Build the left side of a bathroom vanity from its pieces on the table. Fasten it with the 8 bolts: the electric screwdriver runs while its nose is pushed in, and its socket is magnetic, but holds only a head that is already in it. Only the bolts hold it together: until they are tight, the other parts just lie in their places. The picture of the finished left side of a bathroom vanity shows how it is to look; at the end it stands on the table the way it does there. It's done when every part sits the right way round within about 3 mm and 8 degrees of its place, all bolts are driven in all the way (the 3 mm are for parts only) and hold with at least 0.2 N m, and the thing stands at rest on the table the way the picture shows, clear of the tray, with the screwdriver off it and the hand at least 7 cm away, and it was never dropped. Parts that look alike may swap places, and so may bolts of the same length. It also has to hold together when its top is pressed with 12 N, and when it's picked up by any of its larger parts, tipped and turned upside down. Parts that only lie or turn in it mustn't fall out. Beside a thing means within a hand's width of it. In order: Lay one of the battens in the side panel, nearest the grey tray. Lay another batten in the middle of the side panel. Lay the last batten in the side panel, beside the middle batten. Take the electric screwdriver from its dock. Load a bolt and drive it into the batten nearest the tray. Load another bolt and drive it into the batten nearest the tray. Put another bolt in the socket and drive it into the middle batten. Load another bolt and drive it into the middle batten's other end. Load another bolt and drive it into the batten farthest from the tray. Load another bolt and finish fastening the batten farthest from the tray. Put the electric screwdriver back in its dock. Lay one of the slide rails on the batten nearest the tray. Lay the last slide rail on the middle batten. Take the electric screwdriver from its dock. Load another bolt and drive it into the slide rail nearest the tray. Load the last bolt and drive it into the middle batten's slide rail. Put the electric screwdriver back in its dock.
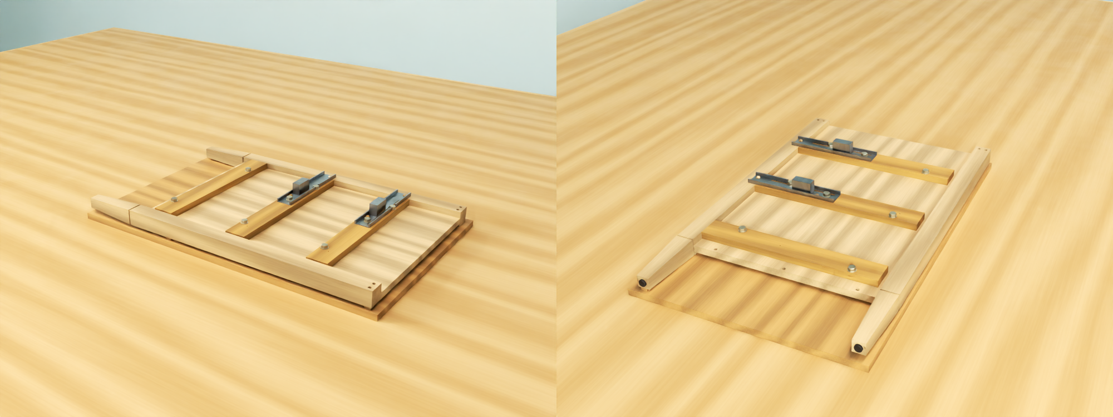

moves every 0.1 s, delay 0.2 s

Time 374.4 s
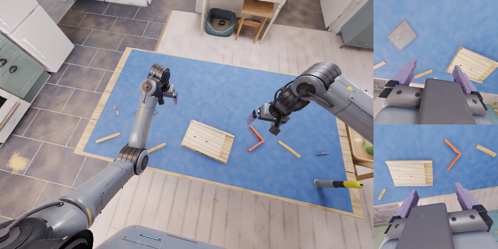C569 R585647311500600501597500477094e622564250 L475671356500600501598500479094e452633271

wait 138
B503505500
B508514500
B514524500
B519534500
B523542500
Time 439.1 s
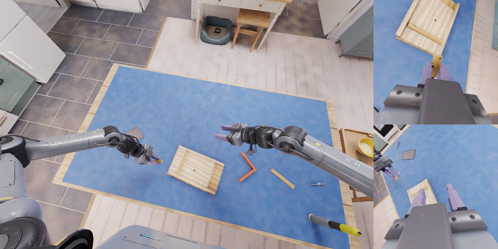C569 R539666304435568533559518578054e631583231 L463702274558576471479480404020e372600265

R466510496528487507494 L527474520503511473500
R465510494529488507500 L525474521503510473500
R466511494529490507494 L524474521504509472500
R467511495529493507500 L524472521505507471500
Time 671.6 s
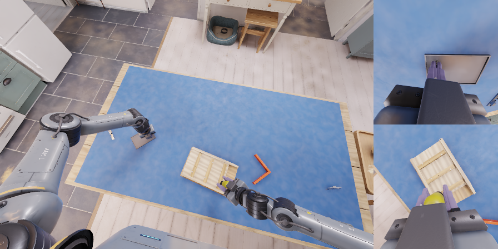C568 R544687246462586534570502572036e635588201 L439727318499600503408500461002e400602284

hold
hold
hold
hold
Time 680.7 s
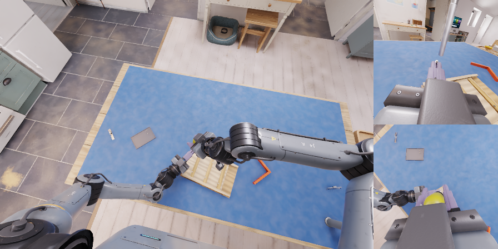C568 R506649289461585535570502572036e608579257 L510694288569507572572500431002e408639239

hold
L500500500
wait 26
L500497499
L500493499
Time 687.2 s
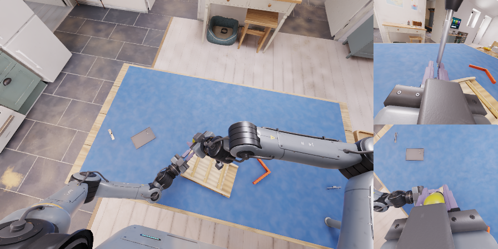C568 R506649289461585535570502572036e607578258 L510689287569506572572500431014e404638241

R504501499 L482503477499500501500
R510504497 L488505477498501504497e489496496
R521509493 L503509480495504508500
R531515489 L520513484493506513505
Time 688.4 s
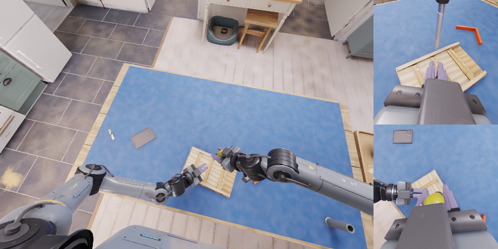C568 R537665277461585535570502572036e631582224 L529703266569557543549507413009e410637249

R532521487 L527512488491510513500e536502507
R522522490 L519508492493507509500
R511519494 L509504496496504505500
R504513496 L503501497498502502500
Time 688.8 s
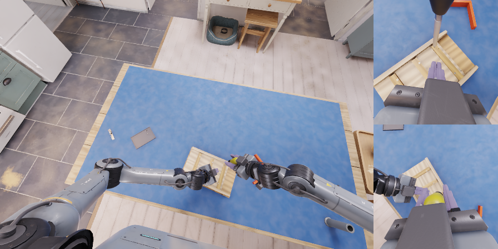C568 R554675270461585535570502572036e637580207 L545710260559578521531502405000e427638254

R501507499
hold
hold
hold
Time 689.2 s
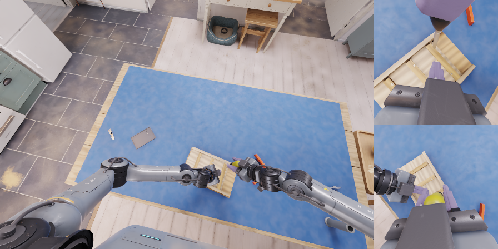C568 R557682269461585535570502572036e636582205 L547711259556581516528500404000e431638254

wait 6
R500500500
R501502500
R502503500
R501503500
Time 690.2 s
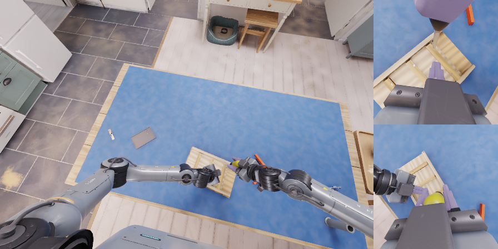C568 R557682269461585535570502572036e636582206 L547711259556581516528500404000e431638254

R500502500
R500502499
R499501500
R498500501
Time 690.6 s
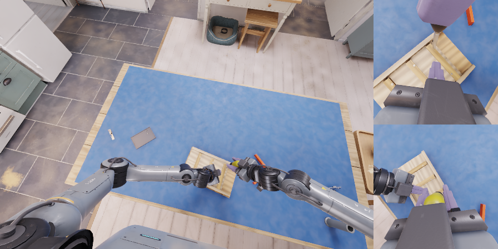C568 R557683269461585535570502572036e636583206 L547711259556581516528500404000e431638254

R499500500
R501500497
R502500498
R501500502e500497504
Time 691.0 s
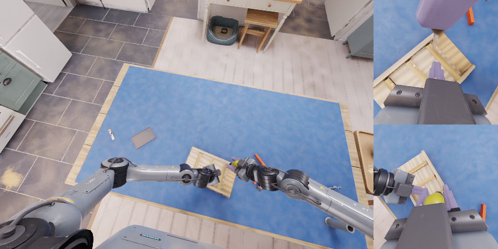C568 R557684269461585535570502572036e636583206 L547711259556581516528500404000e431638254

R500500502
R499499499499500500500
hold
R501500499
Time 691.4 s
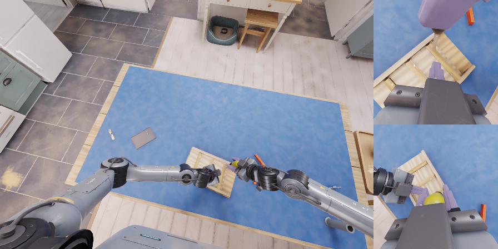C568 R557684269461585535570503571036e636583207 L547711259556581516528500404000e431638254

R502501500
hold
hold
hold
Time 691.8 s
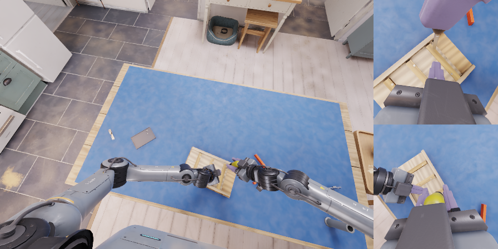C568 R557685269461585535570503572036e636583207 L547711259556581516528500404000e431638254

hold
hold
hold
hold
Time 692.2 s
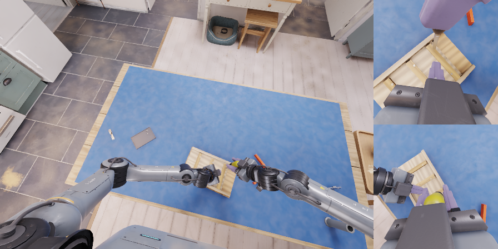C568 R557685269461585535570503572036e636583207 L547711259556581516528500404000e431638254

hold
hold
hold
hold
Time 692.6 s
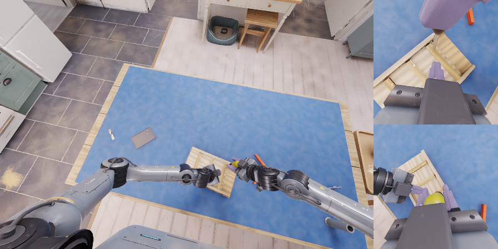C568 R557685269461585535570503572036e636583207 L547711259556581516528500404000e431638254

L500501500
R500502500 L500504501
R500505500 L501509501
R501505500 L500516500
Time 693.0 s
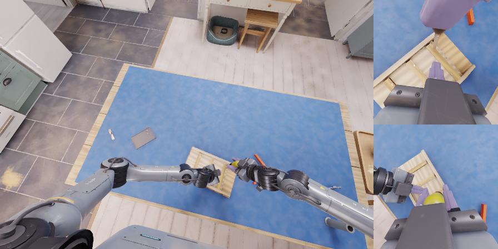C568 R557685269461585535570503572036e636583207 L547712259556581516528500404000e431638254

R501504500 L499522499
R501505499 L498520499
R500504499 L499515500
L500510501
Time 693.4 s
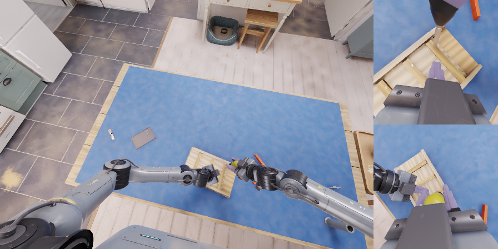C568 R557686269461585535570503572036e636584207 L547719259556581516528500404000e433639253

L500505500
L500502500
hold
R500504499
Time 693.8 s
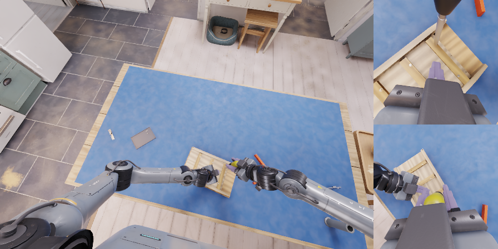C568 R557687269461585535570503572036e636584208 L547723259556581516528500404000e435640252

hold
hold
hold
hold
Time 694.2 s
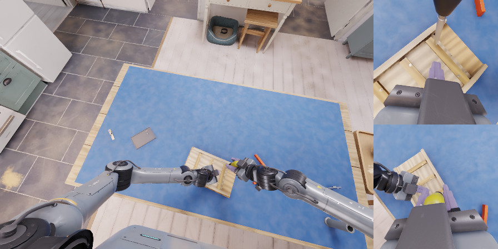C568 R557687269461585535570503572036e636584208 L547723259556581516528500404000e435640252

R501503499
hold
hold
hold
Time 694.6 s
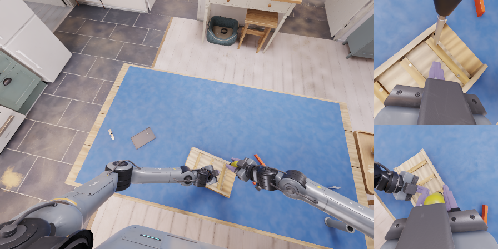C568 R557687269461585535570503572036e636584208 L547723259556581516528500404000e435640252

R501504499
hold
R500503499
R500503499
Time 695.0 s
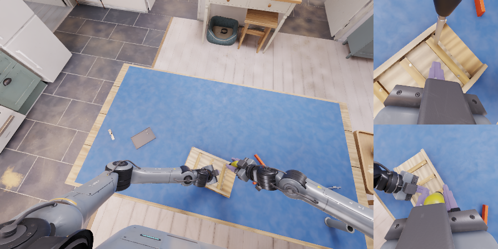C568 R557687269461585535570503572036e636584208 L547723259556581516528500404000e435640252

hold
hold
R500504499
hold
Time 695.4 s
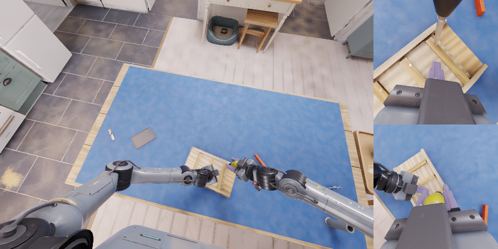C568 R557687269461585535570503572036e635584208 L547723259556581516528500404000e435640252

hold
hold
hold
hold
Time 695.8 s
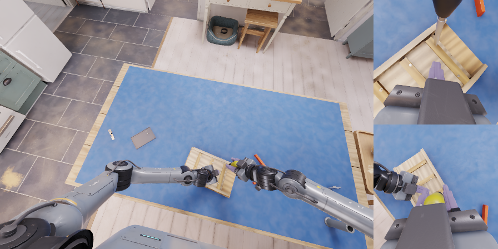C568 R557687269461585535570503572036e635584208 L547723259556581516528500404000e435640252

hold
hold
hold
hold
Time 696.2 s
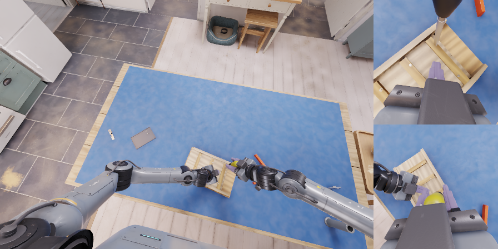C568 R557687269461585535570503572036e635584208 L547723259556581516528500404000e435640252

R501504499
hold
hold
hold
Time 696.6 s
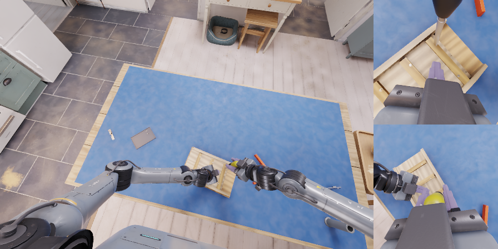C568 R557688269461585535570503572036e635584208 L547723259556581516528500404000e435640252

hold
hold
hold
R500504500
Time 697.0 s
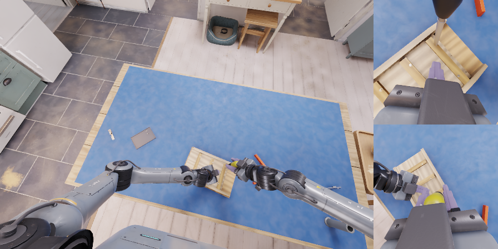C568 R557688269460585534569503572036e635584208 L547723259556581516528500404000e435640252

hold
hold
hold
hold
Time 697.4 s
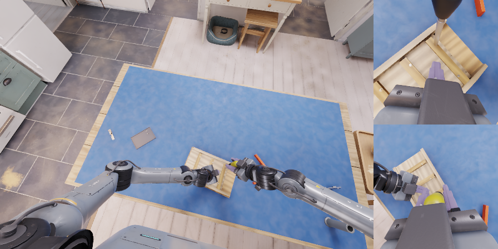C568 R557688269461585534570503572036e635584208 L547723259556581516528500404000e435640252

hold
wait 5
R500499500
R500494501
R501490502
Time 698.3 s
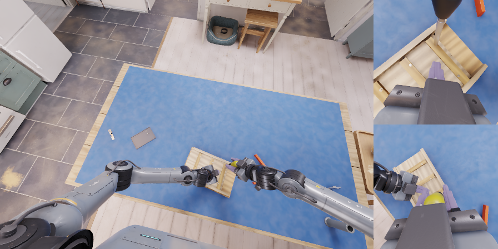C568 R557688269461585534570503572036e635584208 L547723259556581516528500404000e435640252

R503484504
R506476506 L497497499
R507469508 L494492498500500500514
R508464510 L490483497500500500506e485497506
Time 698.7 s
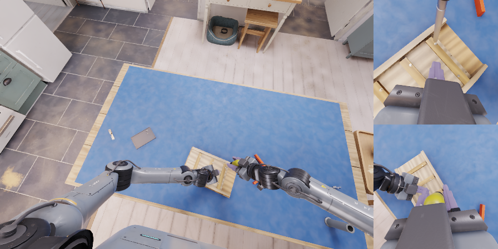C568 R558682270461585535570503572036e636582207 L547722259556581516528500404000e435640252

R509462511 L487475496500500500517
R509463511 L487467497
R508466510 L489461497500500500536
R507473508 L491457498
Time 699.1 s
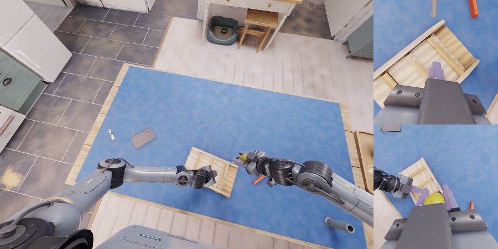C568 R562666274461585535570503571036e638575203 L542714258556581516528500404000e428638254

R504482505 L492456499500500500540e486495506
R502491502 L493457498500500500531
R501496502 L494459499500500500524
L494469498
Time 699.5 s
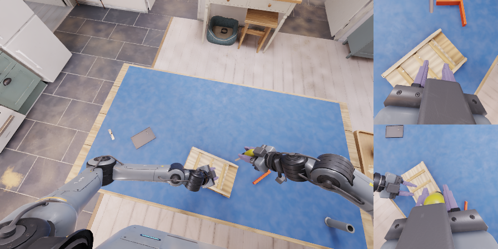C568 R564656277461585535570503572036e639571201 L538694257556581516528500404044e419636256

R500500500 L496479499
L498490500
L500497501
hold
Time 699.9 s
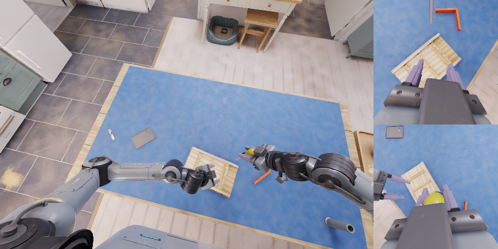C568 R564656277461585535570503572036e639571201 L536682256556581516528500404061e416636255

hold
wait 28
B499498500
B498493500
B496487500
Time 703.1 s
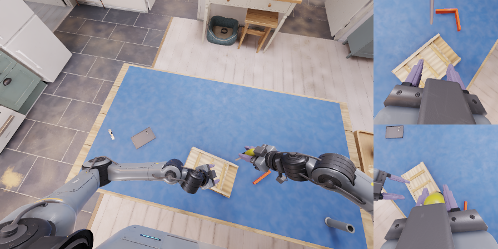C568 R564656277461585535570503571036e639571201 L536682256556581516528500404061e416636255

B494480500
B491473500
L501500499 B489467500
B487462500
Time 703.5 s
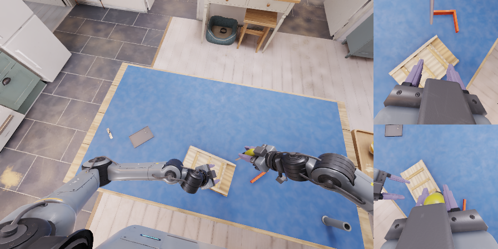C569 R564660274462585535571503570036e638575197 L535686254556581515526500403061e416640254

B486457500
B484452500
B483447500
B482443500
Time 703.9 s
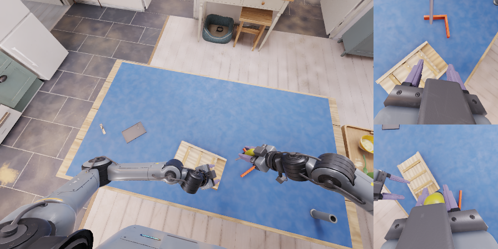C569 R564659279461585535570503571036e639573202 L536684258556581516527500404061e417639257

B481440500
B479437501
B479435501
B479434500
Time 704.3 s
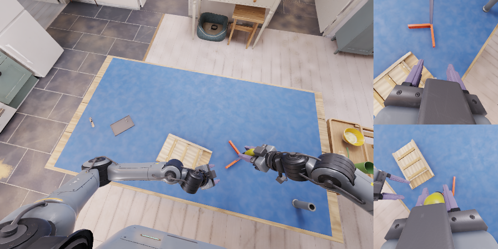C568 R563665277461585535570503571036e638580200 L535691256556581516527500404061e416645256

B478433500
B478433500
B478434500
B479435500
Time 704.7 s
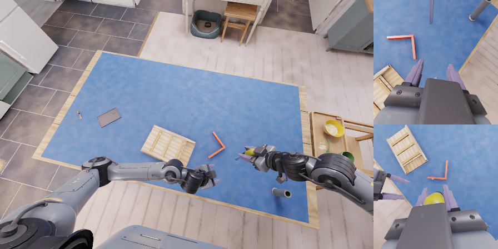C569 R562660277461585535570503572036e637575200 L533685255556581516528500404061e414640253

B479436500
B480439500
B481442500
B482446500
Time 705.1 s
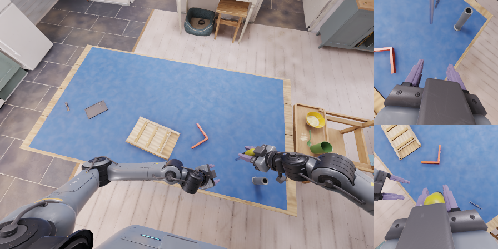C568 R568659279462585535571503571036e642574201 L539685258556581515526500404061e420640258

B484450500
B485455500
B487460500
B489465500
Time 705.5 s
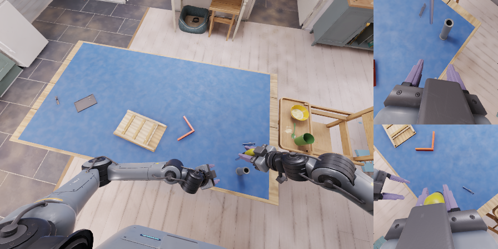C568 R566659282461585534569503572036e642574207 L538685260556581517529500404061e419640258

B491471500
B492477500
B494484501
B497490501
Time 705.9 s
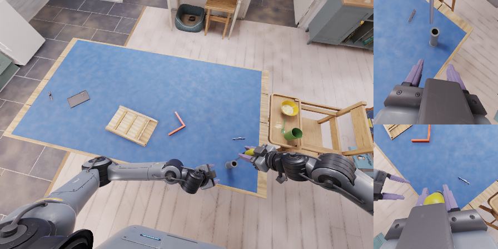C568 R566659278461585535571503571036e640574201 L538685257556581516527500404061e418639257

hold
hold
hold
hold
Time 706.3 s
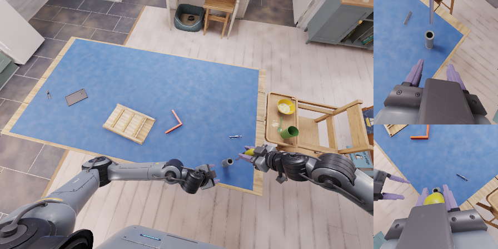C569 R564660278461585534569503572036e639575203 L536686257556581517528500404061e417641254

hold
hold
hold
hold
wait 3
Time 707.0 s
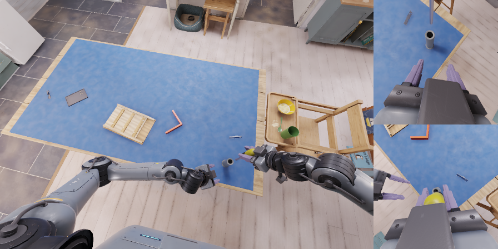C569 R564660278461585534569503572036e640575203 L536686257556581517528500404061e417641254

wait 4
R498500499
R493503497500499500500
R489505495501498500500
R488505495
R490504496501499500500
R494502498500499500500
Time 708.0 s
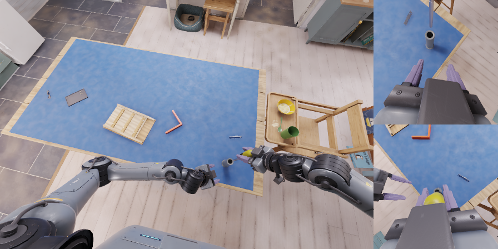C569 R561662277460585534568502573036e639576204 L536686257556581517528500404061e417641254

hold
hold
hold
hold
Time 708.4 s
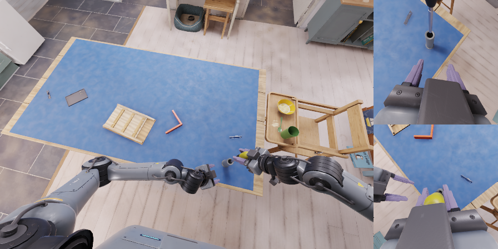C569 R559663276460585534567502574036e639577205 L536686257556581517528500404061e417641254

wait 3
R500501500
R500505500
R500511500501500500500
R500519500
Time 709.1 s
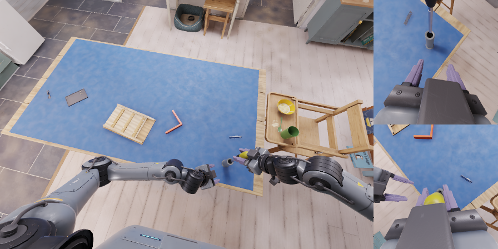C569 R559664276460585534568502574036e639578205 L536686257556581517528500404061e417641254

R499526500
R498531500
R499534500500500499500
R500534500
